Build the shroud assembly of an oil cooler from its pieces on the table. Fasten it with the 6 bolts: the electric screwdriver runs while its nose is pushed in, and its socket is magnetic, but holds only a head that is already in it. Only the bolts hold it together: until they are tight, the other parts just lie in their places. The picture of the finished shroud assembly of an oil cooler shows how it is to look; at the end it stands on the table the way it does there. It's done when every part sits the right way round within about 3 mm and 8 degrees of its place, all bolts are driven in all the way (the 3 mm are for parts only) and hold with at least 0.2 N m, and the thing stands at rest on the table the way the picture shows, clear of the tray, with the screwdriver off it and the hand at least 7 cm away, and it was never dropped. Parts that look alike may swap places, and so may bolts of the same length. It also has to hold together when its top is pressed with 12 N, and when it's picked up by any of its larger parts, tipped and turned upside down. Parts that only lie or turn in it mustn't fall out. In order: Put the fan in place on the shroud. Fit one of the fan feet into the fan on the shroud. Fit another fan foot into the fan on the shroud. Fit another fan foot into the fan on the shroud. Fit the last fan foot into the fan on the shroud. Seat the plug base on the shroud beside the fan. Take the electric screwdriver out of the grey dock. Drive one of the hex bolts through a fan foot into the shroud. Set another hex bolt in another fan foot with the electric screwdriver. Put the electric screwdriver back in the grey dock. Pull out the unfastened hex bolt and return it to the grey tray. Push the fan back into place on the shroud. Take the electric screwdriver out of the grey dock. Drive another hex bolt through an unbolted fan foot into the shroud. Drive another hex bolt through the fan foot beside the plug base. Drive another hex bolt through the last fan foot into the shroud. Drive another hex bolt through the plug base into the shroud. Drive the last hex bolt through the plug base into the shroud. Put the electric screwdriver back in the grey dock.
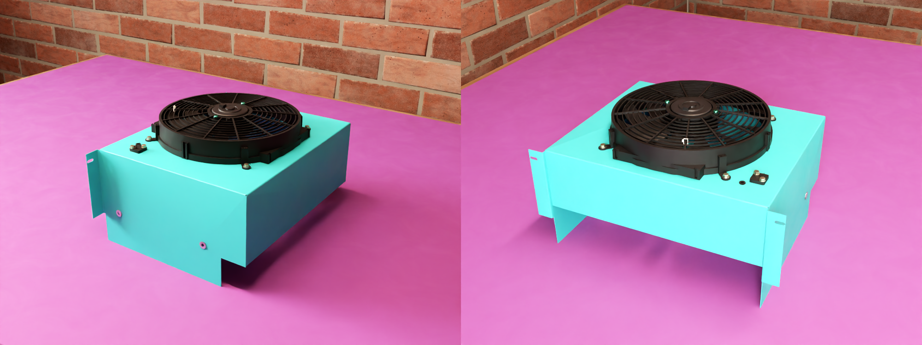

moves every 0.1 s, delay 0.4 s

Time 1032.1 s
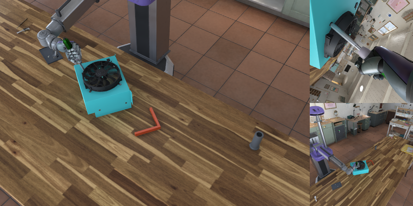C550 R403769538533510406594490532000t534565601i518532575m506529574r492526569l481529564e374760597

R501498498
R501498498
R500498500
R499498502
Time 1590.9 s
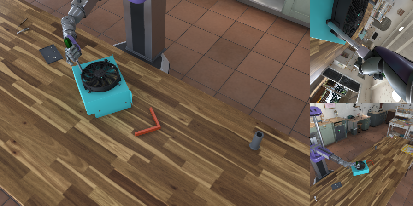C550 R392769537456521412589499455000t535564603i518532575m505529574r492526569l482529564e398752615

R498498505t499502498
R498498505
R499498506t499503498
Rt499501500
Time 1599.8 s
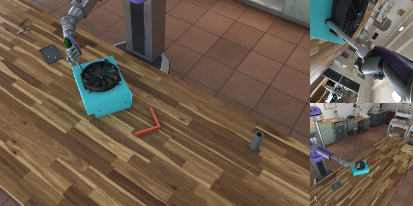C550 R392769537457521412590499455000t535564603i518532575m505529574r492526569l482529564e398752616

hold
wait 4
Rt499503498
hold
hold
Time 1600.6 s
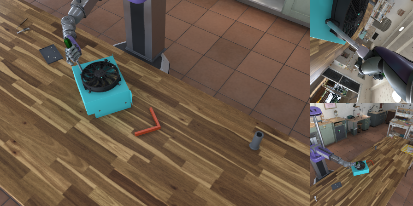C550 R392769537457521412590499456000t534565602i518532575m505529574r492526569l482529564e398752616

hold
hold
hold
hold
Rl502500494
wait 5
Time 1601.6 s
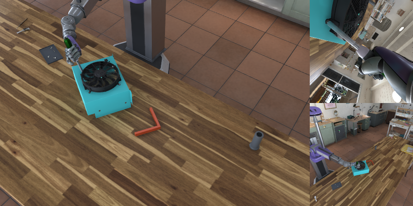C550 R392769537457521412590499456000t534565602i518532575m505529574r492526569l482529564e398752616

R500498501
R501498500
R501498499t498503499
R501498499
R500498501
R500498503
R499498505t499504498
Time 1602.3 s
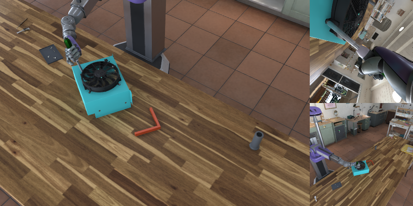C550 R392769536457521412590500456000t534565602i518532575m505529574r492526569l482529564e398752615

R498498506
R498498506l502501494
R499498505
R500498503t499502499
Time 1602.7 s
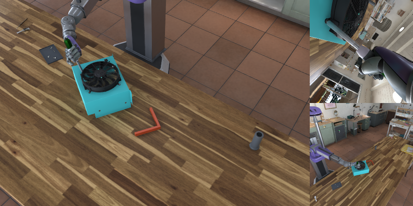C550 R392769536457521412590500456000t534565602i518532575m505529574r492526569l482529564e398752615

R500498500t500500499
R501498498
R502498497
R502498498t499501500
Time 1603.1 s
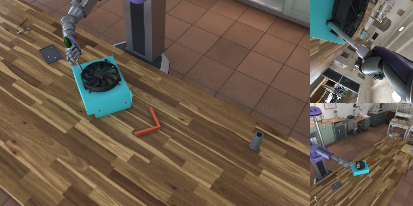C550 R391769538457521412590499455000t534566602i518533575m505529574r492526569l481529564e397752617

R501498499
R500498501
R499498503
R498498505t498502499
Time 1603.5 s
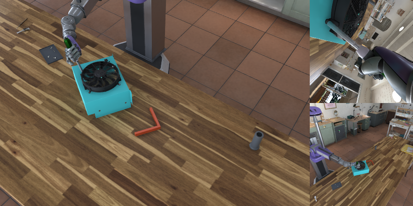C550 R392769536457521412590499455000t535564602i518532575m505529574r492526569l481529564e398752615

R498498506
R498498506t498503498
R499498505
R500498502t499501499
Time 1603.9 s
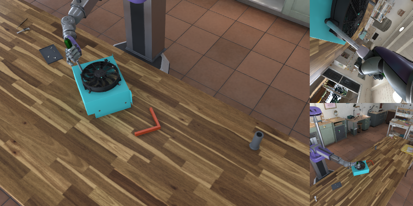C550 R392769536457521412590500456000t535564603i518532575m505529574r492526569l481529564e398752615

R501498500t500501500
R501498498
R502498498l502500493
R502498498t499501499
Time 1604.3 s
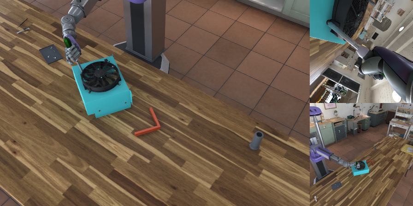C550 R391769538456521412589499455000t535565602i518532575m505529574r492526569l481529564e397752617

R501498498
R500498500t499502498
R499498503
R498497505t498502499
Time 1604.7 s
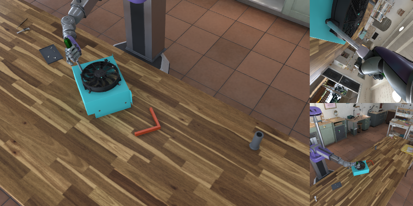C550 R392769536457521412590499455000t535564603i518532575m505529574r492526569l481529564e398752615

R498498506t498502499
R498498506t498503499
R499498505
Rt499502499l502500494
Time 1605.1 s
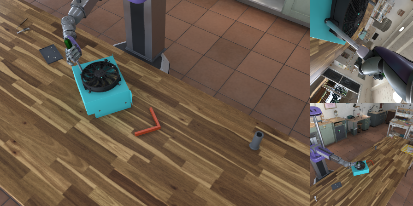C550 R392769536457521412590500456000t535564602i518532575m505529574r492526569l482529564e398752615

R500498500t500501500
R501498499
R501498499
Rt499501499
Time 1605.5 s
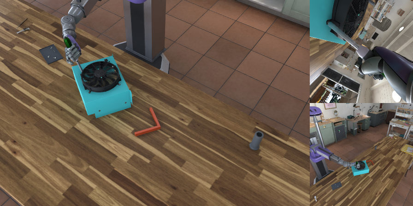C550 R391769538456521412589499455000t535565602i518532575m505529574r492526569l481529564e397752617

hold
hold
hold
Rt498502499
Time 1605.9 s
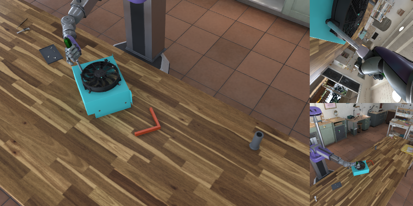C550 R391769537456521412589499455000t535565603i518532575m505529574r492526569l482529564e398752616

Rl502501494
hold
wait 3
Rt498503498
hold
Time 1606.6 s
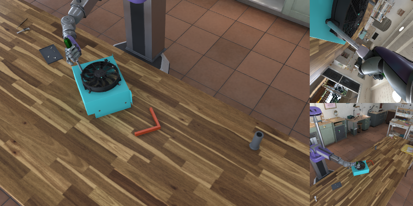C550 R391769537457521412590499455000t535565602i518532575m505529574r492526569l482529564e398752616

hold
hold
hold
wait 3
Rt499503499
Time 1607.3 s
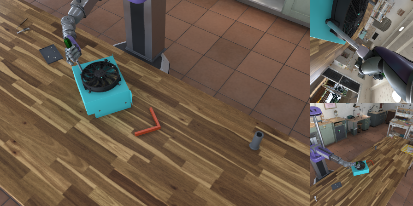C550 R391769537457521412590499455000t534565602i518532575m505529574r492526569l482529564e398752616

hold
hold
hold
hold
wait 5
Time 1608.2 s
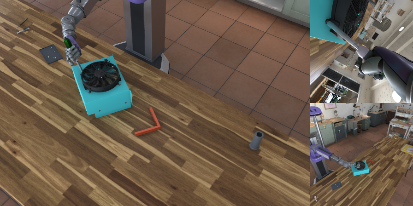C550 R391769537457521412590499456000t534565602i518532575m505529574r492526569l482529564e398752616

hold
hold
Rt498503498
hold
hold
hold
Rt499503498
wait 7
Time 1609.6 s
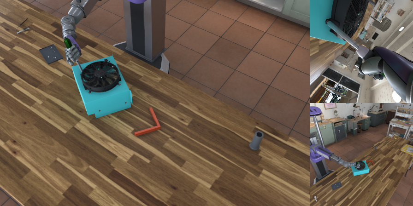C550 R391769537457521412590499456000t534566602i518532575m505529574r492526569l482529564e397752616

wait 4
Rt498502498
hold
hold
Rt499502499
hold
Rt499502500
hold
hold
R500497501
R501497500
R501497498
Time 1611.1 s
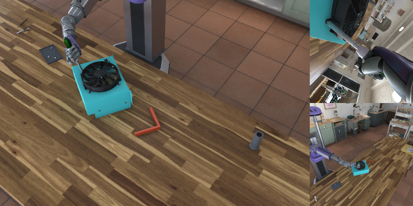C550 R391769537457521412590499456000t534565602i518532575m505529574r492526569l482529564e397752616

R501498498
R501498499
hold
Rl502500493
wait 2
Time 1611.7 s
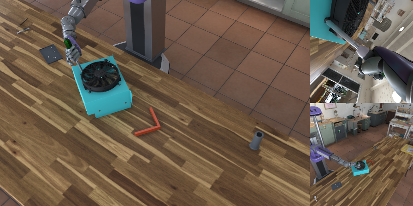C550 R392769536457521412590500456000t534565602i518532575m505529574r492526569l482529565e398752615

Rt499503498
hold
hold
hold
hold
Rt498503498
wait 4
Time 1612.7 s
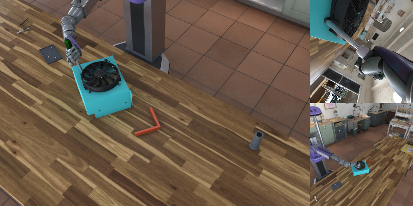C550 R392769535457521412590500456000t534565601i518532575m505529574r492526569l482529564e398752614

hold
hold
hold
hold
hold
hold
Rt499503499
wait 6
R500498502t498503497
R499498505
R498497507
R498497507t499503498
R498498506t499503499
R498498506
Rt499502500l502500494
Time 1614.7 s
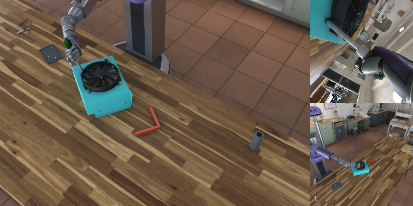C550 R392769537457521412590500456000t534566601i518532575m505529574r492526569l482529564e398752616

Rt500500501
hold
hold
Rt499500499
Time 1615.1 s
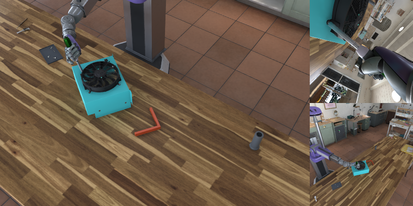C550 R391769538456520412589499455000t534566601i518532575m505529574r492526569l482529564e397752617

hold
Rt499501499
hold
hold
Rl502501494
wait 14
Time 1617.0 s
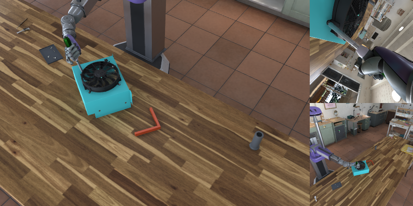C550 R391769538456521412589499455000t535564602i518532575m505529574r492526569l481529564e397752617

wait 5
R500498501
R501498499
R502498497
R502498496
R502498497
R502498498
R501498499
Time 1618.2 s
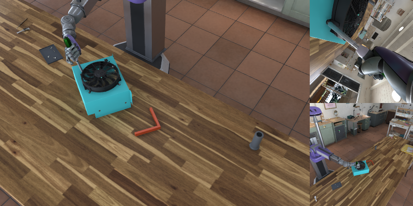C550 R391769537456521412589499455000t535564602i518532575m505529574r492526569l482529564e398752616

Rt499502499
R500498500
hold
Rt498503499
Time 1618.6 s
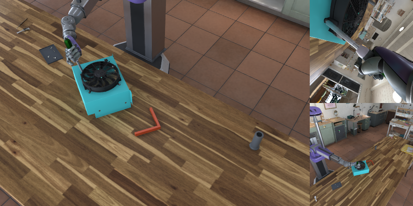C550 R392769536457521412590500456000t535564602i518532575m505529574r492526569l482529564e398752615

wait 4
Rt498504498
hold
hold
Rt499504497
hold
hold
hold
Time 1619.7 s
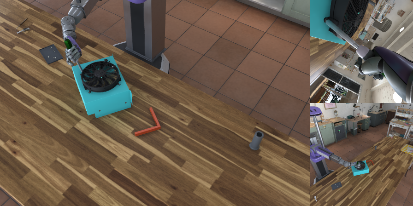C550 R392769535457521412590500456000t534565602i518532575m505529574r492526569l482529564e398752614

hold
hold
Rt498504498
hold
hold
hold
hold
hold
hold
Rl502500494
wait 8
R500498503
R499498505
R498498507
R497498507
R498498506
R499498505t499503498
R499498505t499500500
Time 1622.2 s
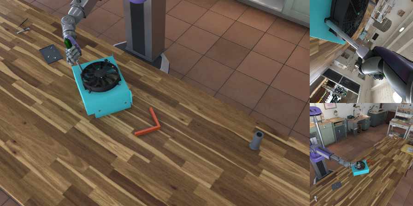C550 R392769536457521412590500456000t534566602i518532575m505529574r492526569l481529564e397752615

Rt500499500
hold
hold
hold
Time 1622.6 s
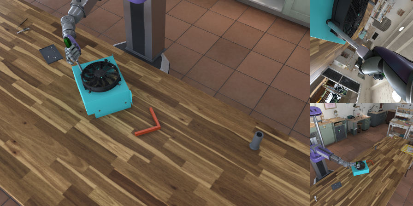C550 R391769538457521412589499455000t534566601i518533575m505529574r492526569l481529564e397752617

hold
hold
hold
hold
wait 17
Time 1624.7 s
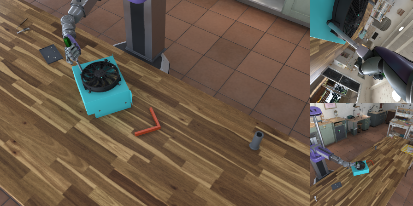C550 R391769538456521412589499455000t535564602i518532575m505529574r492526569l481529564e397752617

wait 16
R500498500l502501495
R501498499
R502498498
R501498499
hold
R500498501t499501500
hold
Rt499502500
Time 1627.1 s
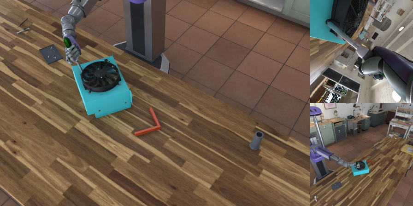C550 R391769537456521412589499455000t535564602i518532575m505529574r492526569l481529564e397752616

hold
hold
Rt498502499
hold
Rt498503498
hold
hold
hold
hold
Rt498503498l502500494
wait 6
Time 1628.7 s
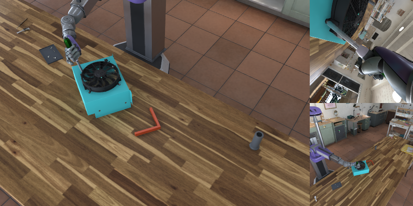C550 R391769537457521412590500456000t534566601i518532575m505529574r492526569l481529564e397752616

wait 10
Rt499503498
hold
hold
hold
hold
Rt499502499
hold
hold
hold
hold
hold
hold
hold
Rt498502499
Rl503501495
hold
hold
Rl502500495
hold
hold
hold
hold
hold
Rt499502500
hold
hold
R499498501
R499498500t498503498
R500498500
R501498499
Rt499503498
R500498501l502501494
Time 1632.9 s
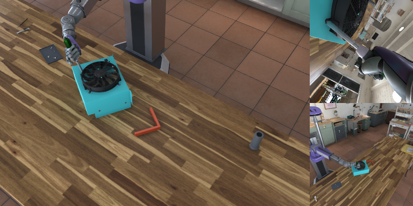C550 R391769537457521412590500456000t535565603i518532575m505529574r492526569l482529564e397752615

R500497503t499503498
R499497504
R498498505t498503497
R498498505
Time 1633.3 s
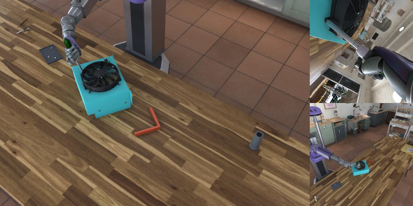C550 R391769536457521412590500456000t534565602i518532575m505529574r492526569l482529564e397752615

hold
R500498502
R501498500t499500500
Rt499500501
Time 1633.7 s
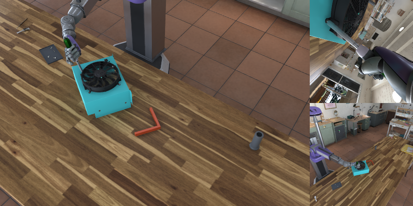C550 R391769537457521412590499456000t534566601i518532575m505529574r492526569l482529564e397752616

R501498500
hold
hold
hold
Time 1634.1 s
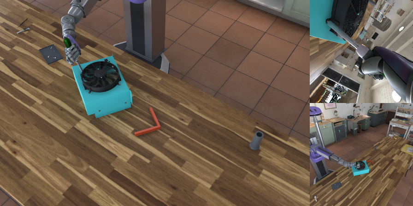C550 R391769537456521412589499455000t534565601i518532575m505529574r492526569l482529564e397752616

hold
hold
Rt499502499l503500495
hold
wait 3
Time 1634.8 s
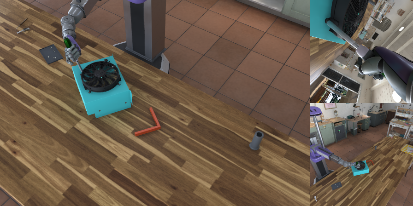C550 R391769536457521412590499456000t535565602i518532575m505529574r492526569l482529564e397752616

Rt499503499
Rl502501494
hold
hold
hold
hold
Rt498503498
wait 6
Rt498503498
hold
R499497501
hold
R500497500
R501497500t499502498l503501495
R501498499
hold
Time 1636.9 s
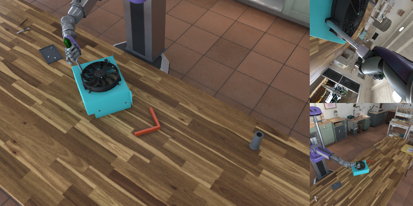C550 R391769536457521412590500456000t534566602i518532575m505529574r492526569l482529564e397752615

R500498502l502501495
R499497504
R498497505
R498498505t499502499
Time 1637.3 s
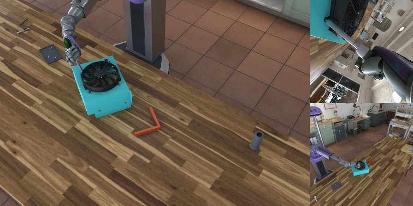C550 R391769536457521412590500456000t534566601i518532575m505529574r492526569l482529565e397752615

R499498505
Rt499502500
R500498501t499501500l502500494
R501499499t499500500
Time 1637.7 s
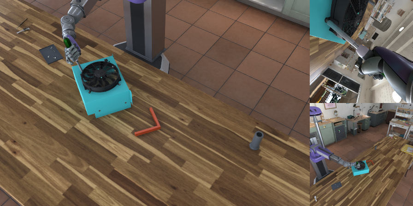C550 R391768537457521412590499456000t534566601i518532575m505529574r492526569l482529565e397752616

hold
Rt500501500
hold
hold
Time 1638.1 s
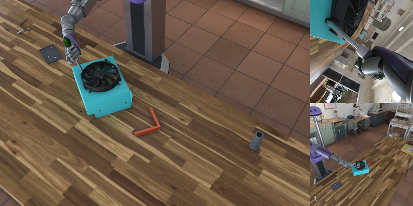C550 R391768537457521412589499455000t535565602i518532575m505529574r492526569l482529564e397752616

Rt499502499
hold
Rt498502499
hold
hold
Rt498502498
Rt498503498
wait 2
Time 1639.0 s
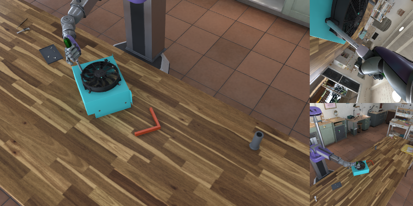C550 R391768537456521412590499455000t534565602i518532575m505529574r492526569l482529564e397752616

hold
Rl503500495
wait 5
Rl502501494
hold
hold
hold
R500497501
hold
R500497500
R501498499
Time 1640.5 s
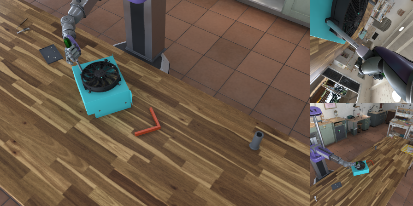C550 R391768537457521412590499455000t534565602i518532575m505529574r492526569l482529564e397752616

hold
hold
R500499502
R499499503
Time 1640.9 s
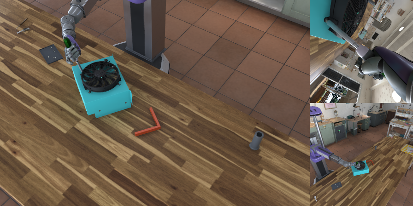C550 R391768536457521412590500456000t534565602i518532575m505529574r492526569l482529564e397751615

R498499505l502501495
R498499505t498503500
R499499504
hold
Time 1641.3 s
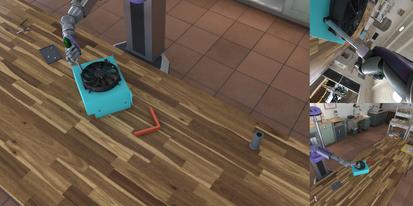C550 R391768536457522413590499456000t534565602i518532575m505529574r492526569l482529564e397751615

R500499501t499502499
R501499500t499501498
R501498499
hold
hold
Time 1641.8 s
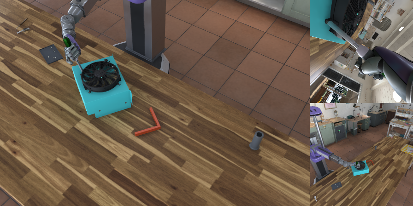C550 R391768537457522413589499455000t534565603i518532575m505529574r492526569l482529564e397751616

Rt499502499
hold
hold
hold
